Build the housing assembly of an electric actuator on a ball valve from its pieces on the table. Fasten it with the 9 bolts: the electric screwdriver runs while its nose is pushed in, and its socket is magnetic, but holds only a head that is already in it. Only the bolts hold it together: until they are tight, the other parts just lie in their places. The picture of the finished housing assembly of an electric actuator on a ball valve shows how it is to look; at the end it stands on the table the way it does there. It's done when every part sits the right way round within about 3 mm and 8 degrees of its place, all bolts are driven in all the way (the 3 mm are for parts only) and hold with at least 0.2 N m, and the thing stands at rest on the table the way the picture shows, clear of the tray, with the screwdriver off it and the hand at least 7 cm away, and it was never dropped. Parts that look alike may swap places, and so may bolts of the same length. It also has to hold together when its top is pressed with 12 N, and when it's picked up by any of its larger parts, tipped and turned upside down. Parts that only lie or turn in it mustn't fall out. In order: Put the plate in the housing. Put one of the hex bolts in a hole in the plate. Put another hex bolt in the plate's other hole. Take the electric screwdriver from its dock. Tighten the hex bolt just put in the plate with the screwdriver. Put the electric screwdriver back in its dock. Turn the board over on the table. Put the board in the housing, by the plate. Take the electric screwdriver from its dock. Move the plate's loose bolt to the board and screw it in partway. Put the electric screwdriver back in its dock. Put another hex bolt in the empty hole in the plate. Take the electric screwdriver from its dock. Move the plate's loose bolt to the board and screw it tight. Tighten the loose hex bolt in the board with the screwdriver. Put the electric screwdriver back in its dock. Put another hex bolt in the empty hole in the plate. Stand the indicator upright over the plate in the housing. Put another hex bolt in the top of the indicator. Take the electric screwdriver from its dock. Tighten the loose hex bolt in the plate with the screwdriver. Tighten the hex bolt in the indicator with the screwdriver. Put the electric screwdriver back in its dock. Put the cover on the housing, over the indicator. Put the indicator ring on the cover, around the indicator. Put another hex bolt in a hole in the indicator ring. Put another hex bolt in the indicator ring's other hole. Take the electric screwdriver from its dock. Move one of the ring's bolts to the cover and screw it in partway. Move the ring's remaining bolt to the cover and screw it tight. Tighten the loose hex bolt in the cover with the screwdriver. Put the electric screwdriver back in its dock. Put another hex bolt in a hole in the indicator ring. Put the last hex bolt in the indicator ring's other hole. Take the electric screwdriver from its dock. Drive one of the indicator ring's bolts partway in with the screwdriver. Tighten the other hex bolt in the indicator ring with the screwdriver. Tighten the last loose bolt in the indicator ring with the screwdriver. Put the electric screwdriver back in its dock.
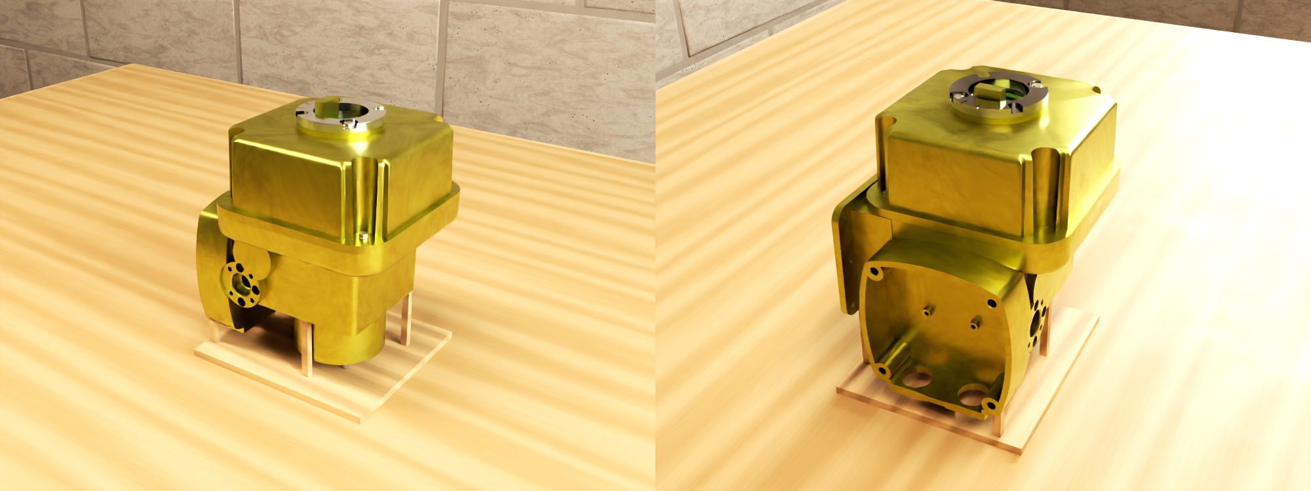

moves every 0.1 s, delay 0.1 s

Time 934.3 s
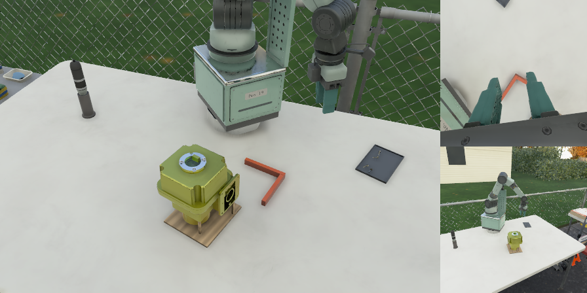C540 R567639458509600502519500402037e512527494

R549500524500488498496e517512485
R549501525500487498500
R548502524501487498497e525514486
R546506522501487498500
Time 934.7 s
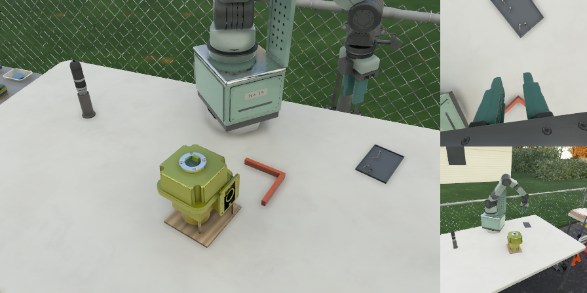C540 R588639467511599504537500407029e520532487

R541512519501488498500
R537520516501487498500
R531528514501487498500
R525536512501487498500
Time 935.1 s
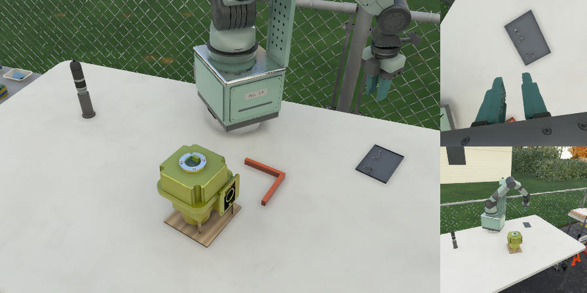C540 R606644476512599508554500416026e532539481

R520543511501487498503e526532482
R517548509501488499500
R517551509501487499496
R517552508501487498500
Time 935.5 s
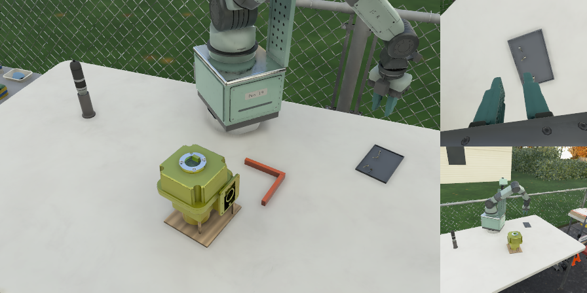C540 R615661480512599512569501427029e544552474

R515551508501487498500e524542487
R514548507501488498500
R513545506501489499500
R512538504500491499500
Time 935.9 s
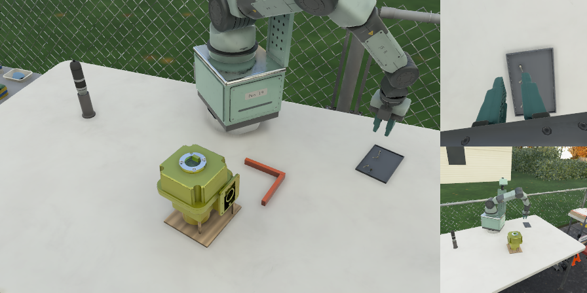C540 R621682484511598516581500441024e554570469

R510531504500493499500
R506521502500495499500
R503514501
R501506500
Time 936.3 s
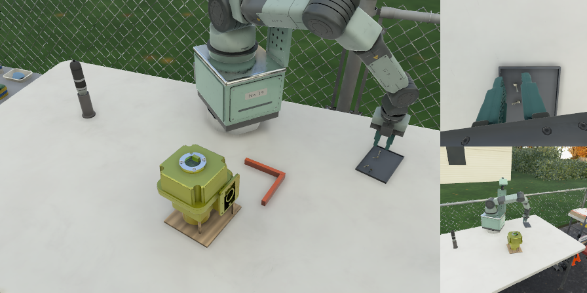C540 R625695485510598518587500451024e561582468

R500502501
hold
hold
hold
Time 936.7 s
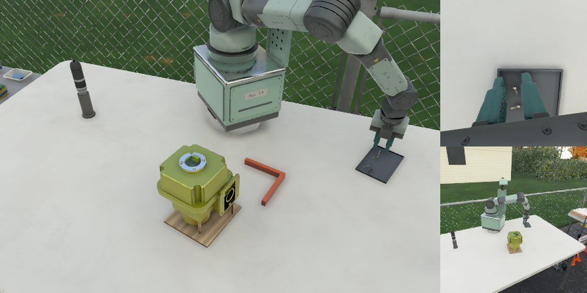C540 R626697485510598518587500451024e561583468

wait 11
R500500500500500500496
R500501500500499500500
R500502500500498500487
R499503500500497500500
R499504500500496500500e498508496
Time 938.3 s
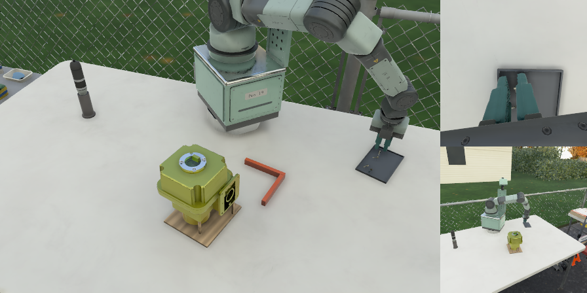C540 R626697485510598518588500452011e561583468

R499504500
R500503500
R500502500
R500502501
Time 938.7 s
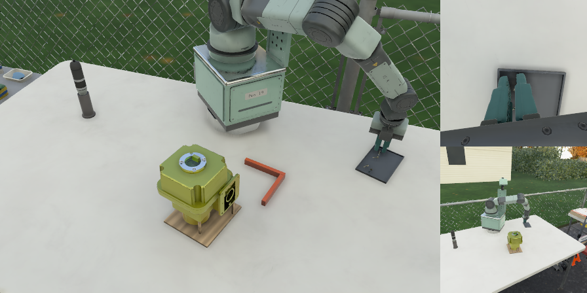C540 R625699485509598518589500455011e561585467

R500503501
R500503500
R500503499
R500502500
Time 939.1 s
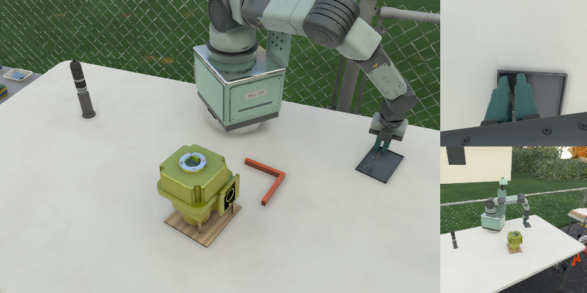C540 R625700486510598518589500455011e561586467

R500502500
R500500500
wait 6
R500500500500500500489
hold
hold
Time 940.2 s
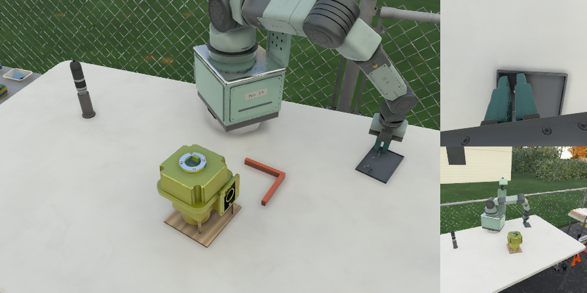C540 R625700486510598518589500455011e561586467

hold
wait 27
R499496500
R499489500
R497478499501501500500
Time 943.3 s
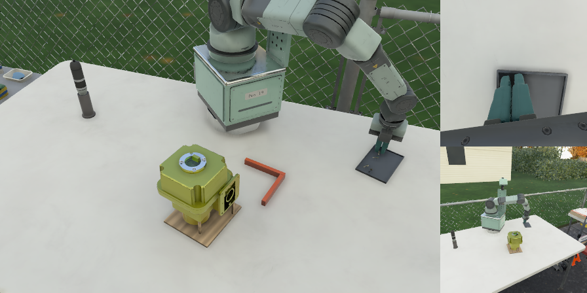C540 R625700486510598518589500455006e561586467

R492466496501505500500
R488456493502508499500
R486450492502510499500e470462497
R485448492502511499500
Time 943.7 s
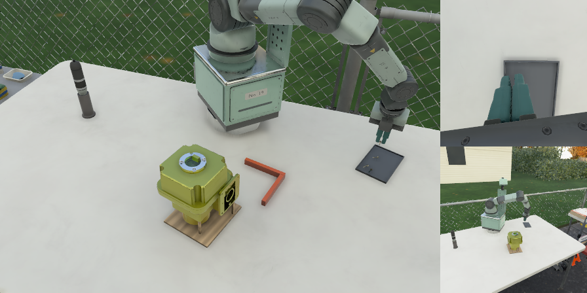C540 R622687484512598519586499450006e555575467

R485447492502511499500
R485447492503510499500
R485448492503510499500e465468506
R483448491502511499500
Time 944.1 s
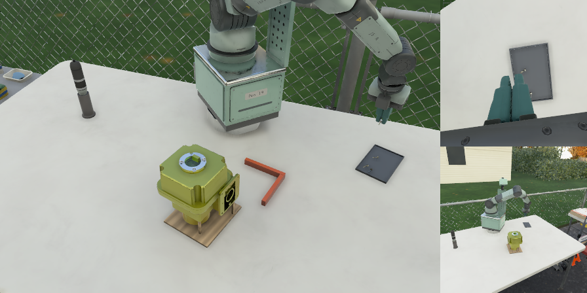C540 R616665481516597519578499437006e541559468

R479452491502511498500
R475459490503511498500e459475509
R470467487504511497500
R465476484504511496500
